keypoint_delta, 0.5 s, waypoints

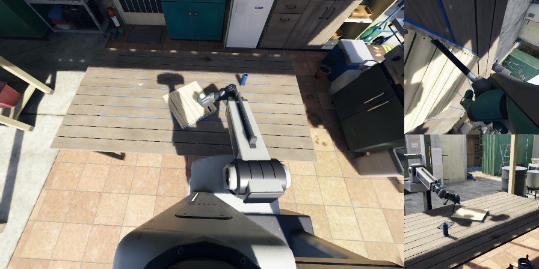R -25 743 548, -69 32 65, -53 38 -76, 0, tips 35 65 102, 18 32 74, 5 29 74, -8 26 68, -20 28 68. Base. Camera 884, 0 93 36, 100 0 0

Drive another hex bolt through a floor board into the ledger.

R495503504500500498500500498t498502499i501500500m500500500r500502487l502501480 B500500500
